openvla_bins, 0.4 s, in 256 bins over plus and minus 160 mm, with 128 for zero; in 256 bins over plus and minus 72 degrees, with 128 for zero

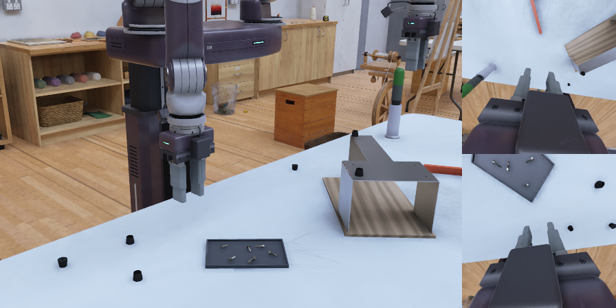R -81 72 943, 0 95 32, -70 22 -68, 35. L 479 -231 1283, 0 95 32, -70 22 -68, 34. Base. Camera 1231, 1 -95 -32

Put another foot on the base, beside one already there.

57 149 126 128 128 128 94 128 128 128 128 128 128 93 128 128 128
